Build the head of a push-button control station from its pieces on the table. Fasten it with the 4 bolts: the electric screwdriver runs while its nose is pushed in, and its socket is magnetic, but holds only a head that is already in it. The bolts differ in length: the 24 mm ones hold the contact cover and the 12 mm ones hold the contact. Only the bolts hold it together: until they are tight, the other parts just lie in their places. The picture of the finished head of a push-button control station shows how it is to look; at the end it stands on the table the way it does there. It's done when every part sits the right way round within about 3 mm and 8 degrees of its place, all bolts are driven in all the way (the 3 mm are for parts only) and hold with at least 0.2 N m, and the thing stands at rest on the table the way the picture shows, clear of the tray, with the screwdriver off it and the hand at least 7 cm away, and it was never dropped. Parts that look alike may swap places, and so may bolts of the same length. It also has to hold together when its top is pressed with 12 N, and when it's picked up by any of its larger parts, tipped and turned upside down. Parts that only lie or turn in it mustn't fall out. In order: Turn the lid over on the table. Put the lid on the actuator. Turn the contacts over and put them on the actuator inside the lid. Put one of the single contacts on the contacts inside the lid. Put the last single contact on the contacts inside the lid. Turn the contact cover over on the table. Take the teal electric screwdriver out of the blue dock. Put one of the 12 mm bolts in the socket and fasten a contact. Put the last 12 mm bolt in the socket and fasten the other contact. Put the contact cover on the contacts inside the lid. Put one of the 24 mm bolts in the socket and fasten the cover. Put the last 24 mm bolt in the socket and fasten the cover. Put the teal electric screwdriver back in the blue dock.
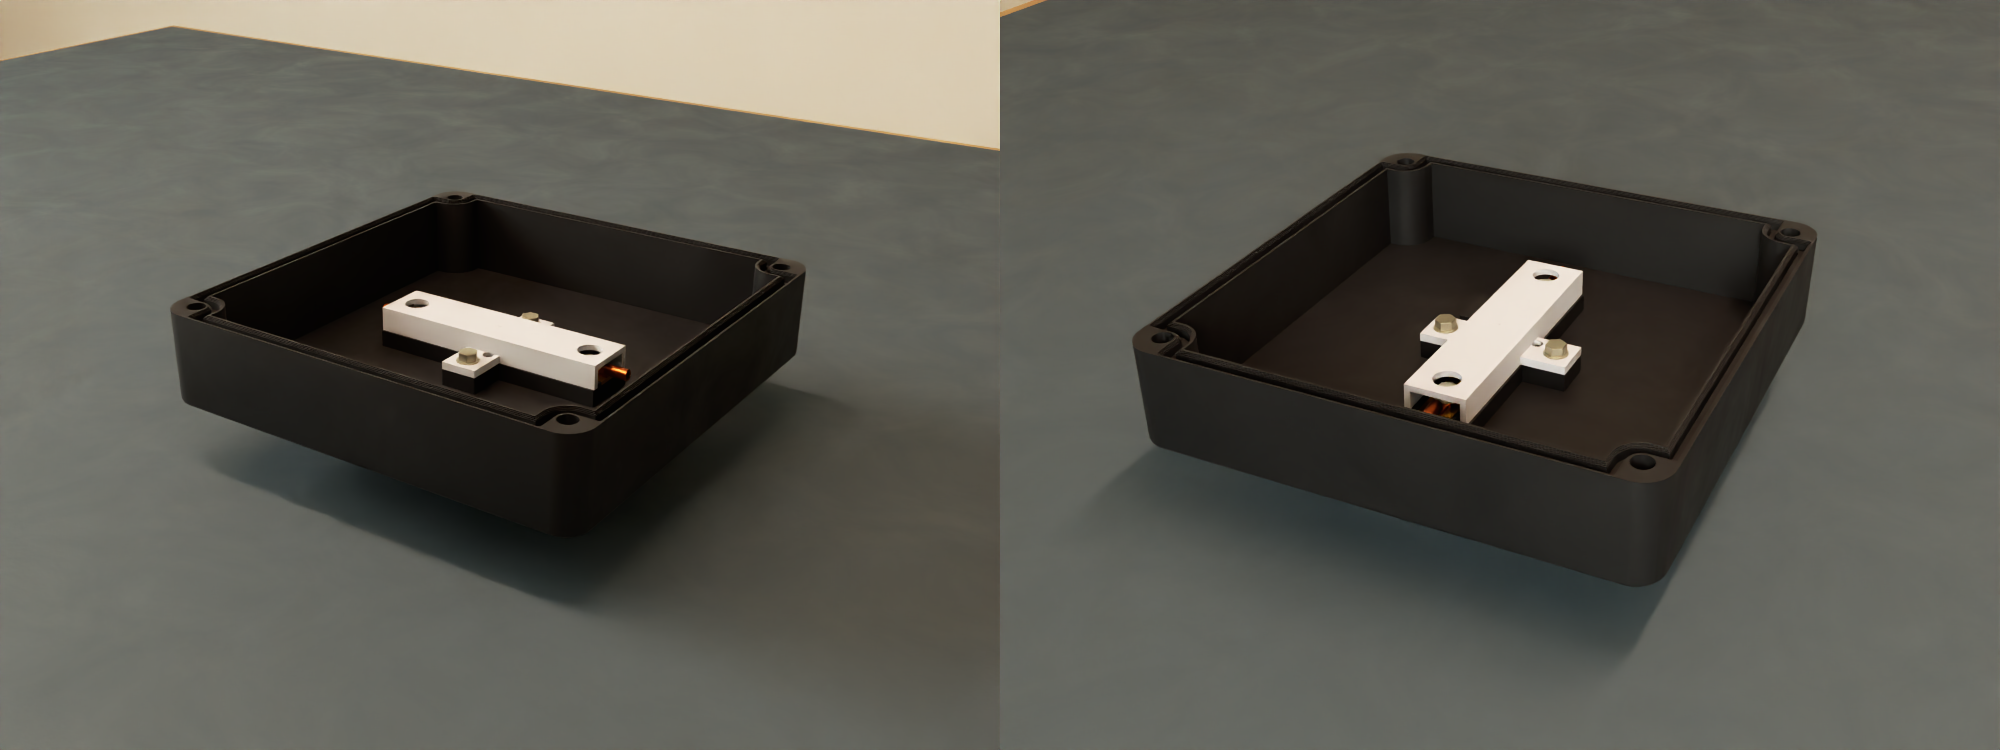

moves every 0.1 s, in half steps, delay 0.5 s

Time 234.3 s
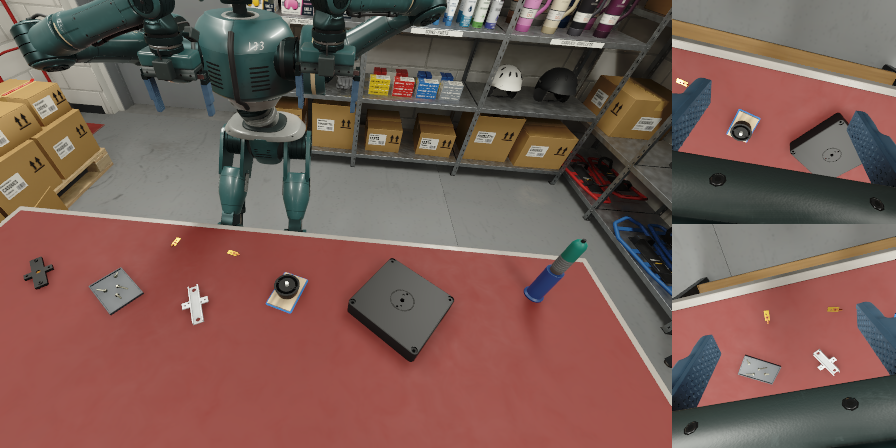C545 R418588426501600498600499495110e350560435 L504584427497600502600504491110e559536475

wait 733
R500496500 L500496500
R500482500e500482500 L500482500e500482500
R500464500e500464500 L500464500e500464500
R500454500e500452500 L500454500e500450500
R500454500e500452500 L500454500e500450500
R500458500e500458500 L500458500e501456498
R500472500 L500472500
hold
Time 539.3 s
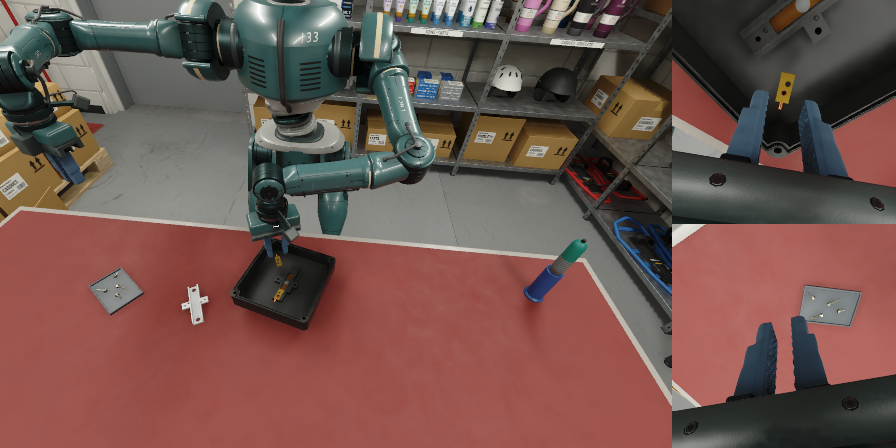C545 R367610385500600497595499470014e344559455 L472653372504600500407503464027e547591390

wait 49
L500504500500500500503
L500510500
L497520501500502500493
L497528501
L500534500
L500530500
L500522500
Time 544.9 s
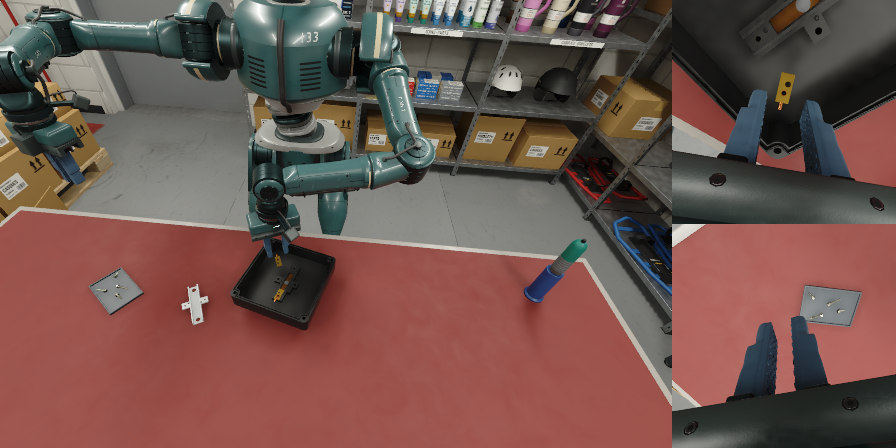C545 R367610385500600497595499470014e344559455 L472654372504600500407503464030e547592391

L500516500
L500512500
hold
L500502500
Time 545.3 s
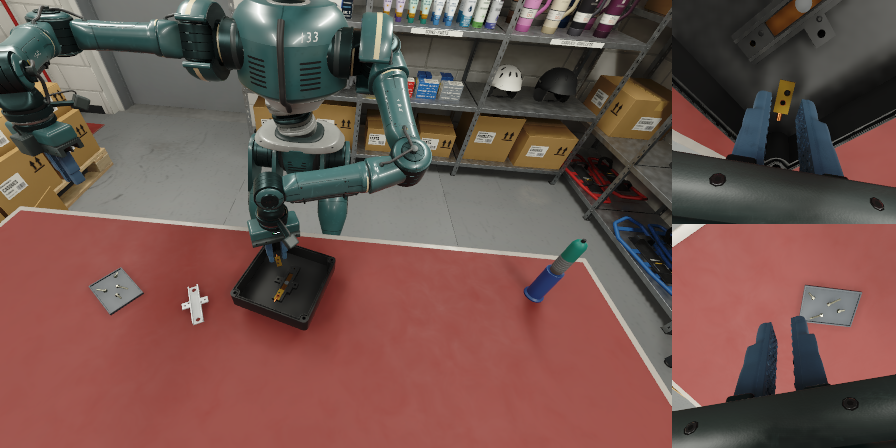C545 R367610385500600497595499470014e344559455 L472660372504600500407504465022e546595392

L500500500498500499478
hold
hold
hold
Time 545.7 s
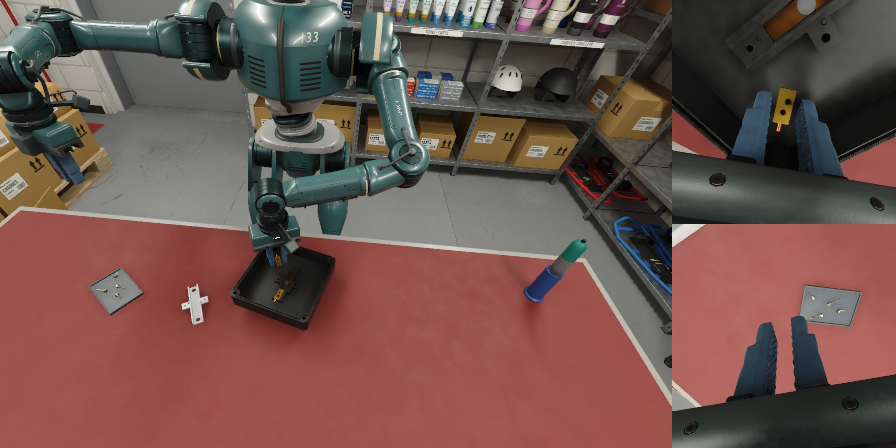C545 R367610385500600497595499470014e344559455 L472662372504600500407503465022e546596392

hold
hold
hold
hold
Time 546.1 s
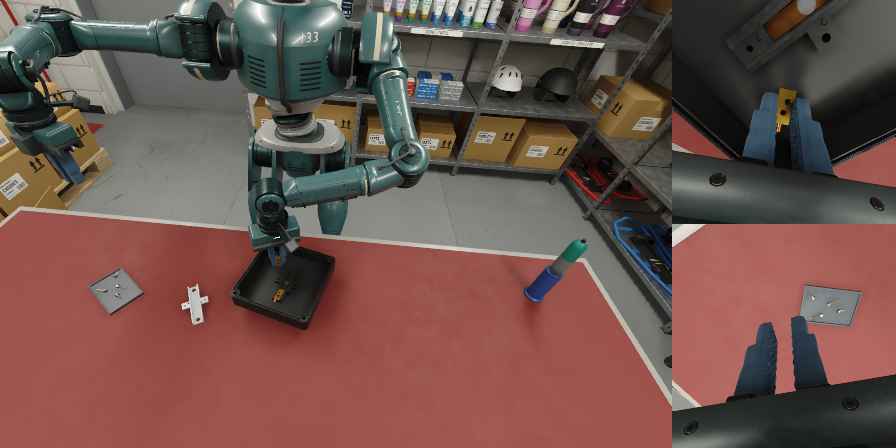C545 R367610385500600497595499470014e344559455 L472662372504600499407504465012e546596392

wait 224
R503500499501502498500 L500498500
R510502498501506494500 L499486497
R520504494499510487500 L499472497
R537510490500520474500 L497460501
R556514487503530464500 L499452502502500501500
R568518484507536455500 L498446499500506504500
R575518483509540449506 L495448496500514511500
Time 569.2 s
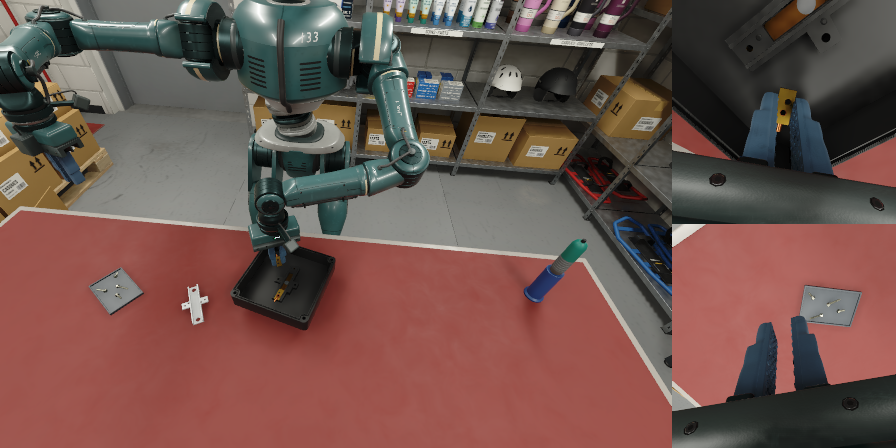C545 R368610385501600497595498469014e344559455 L472662372504600499407504465012e546595392

R578516481512542446500 L487458494497526523500
R576516481517538446500 L481468494495536533500
R576516481519536445500 L476474494493546541500
R579514480522536444500 L475476493491550546500
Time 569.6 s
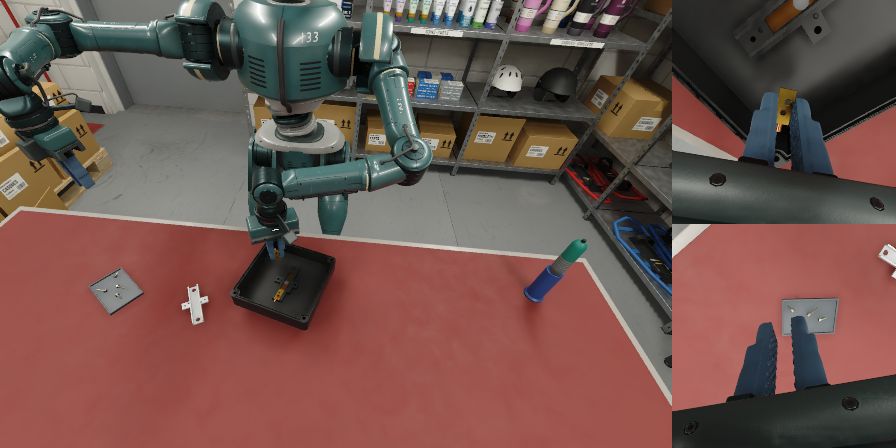C545 R377612383521598497586480453014e344560453 L471653372503600500406503465012e547591390

R576512481527534444500 L475476493486550548500
R574510480528530445503e508520471 L475474491479548548500
R572510479530526446500 L475472491475546548500
R571510476533522444497 L475472493473546547500
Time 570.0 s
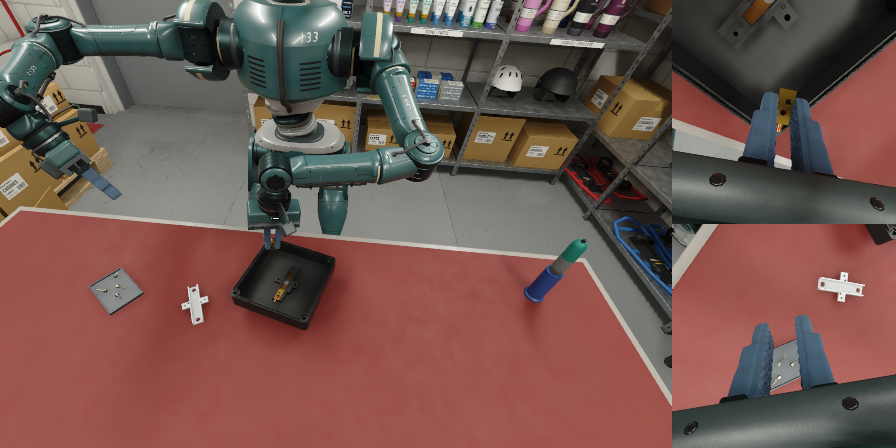C545 R394616379555583496557459429020e345563451 L468644372485599498402485485012e555590392

R570510478535518443500 L476472494469544547500
R568510479536516446500 L477474492466540548500
R563508481536512448500 L479472493463536549500
R559508484531508453500 L481470494459532550500
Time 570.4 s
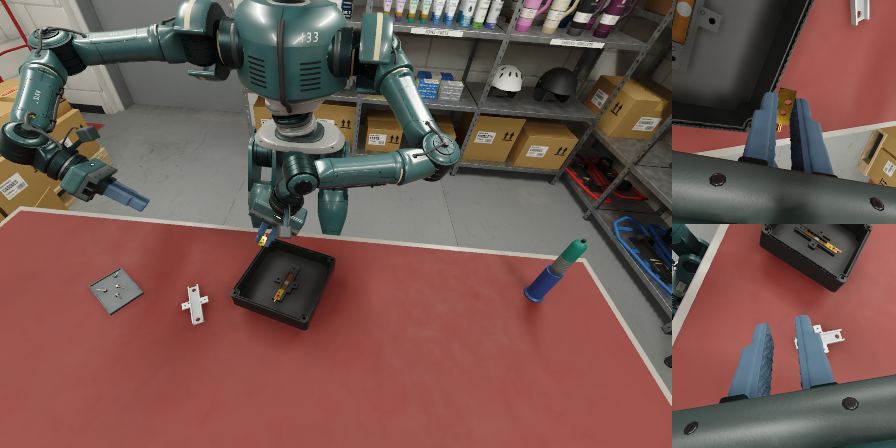C545 R410619375582557493521459411023e346568445 L463638371452588498414454523012e565594397

R556506487521506466500 L481468494456528551500
R550502491513504480500 L482468492454524550500
R541500496 L481468494452522549500
R529500498 L481468494451518548500
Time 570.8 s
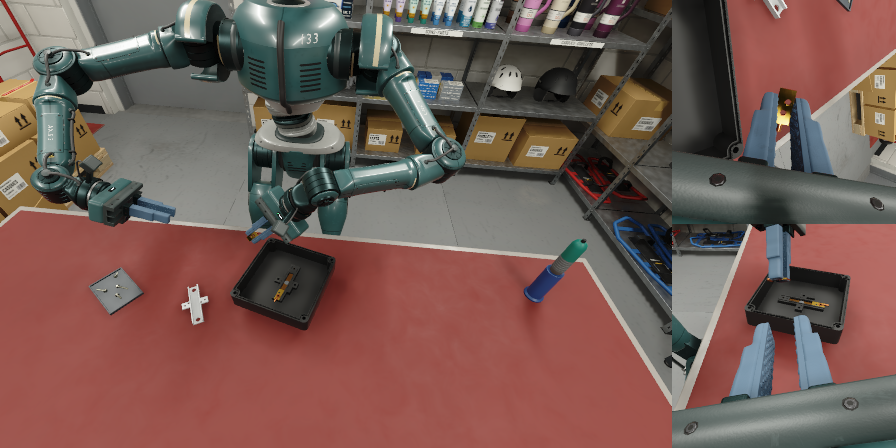C545 R425620371597523493497481402018e351579436 L458631370425566499446439558012e569601403

L482468492450512550500
R504500500 L484468491448508549500
L485470494451504548500
L485472495458502543500
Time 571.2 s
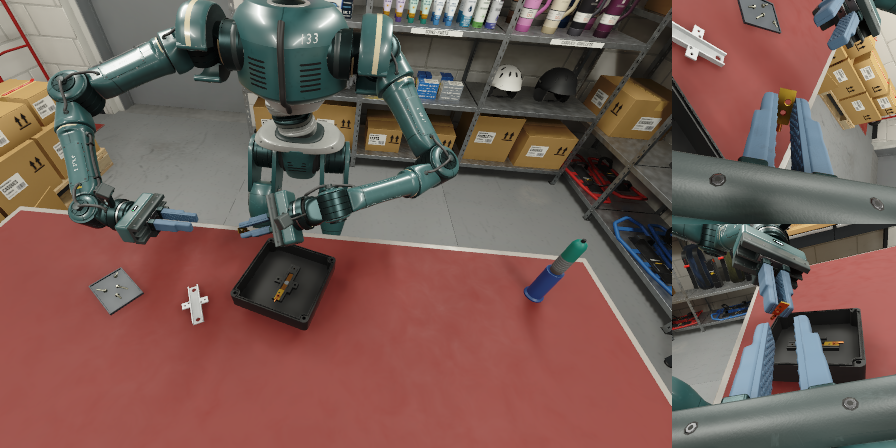C545 R436621368600502491491497400018e356586432 L455625369406535500481448583012e568612411

L477482497469500532500
L470488500479500519500
L469494502490500509500
L473498501
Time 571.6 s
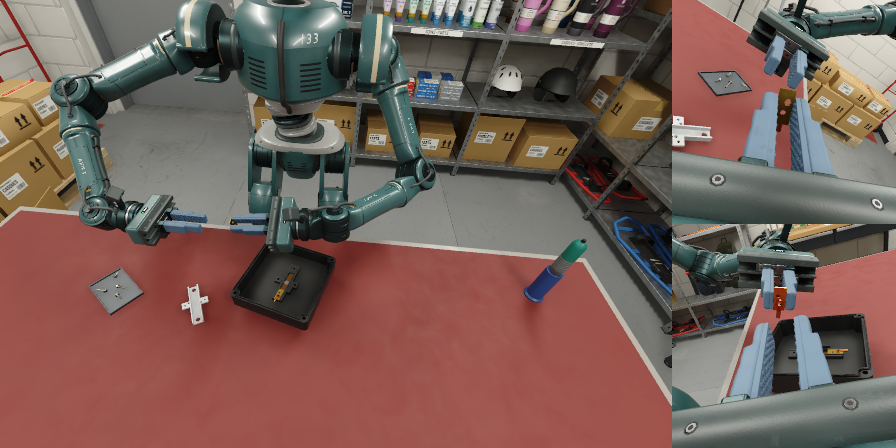C545 R439621368600502491491497400018e356586431 L452618368400500502502479598012e557625419

hold
L496500500
L500500500
hold
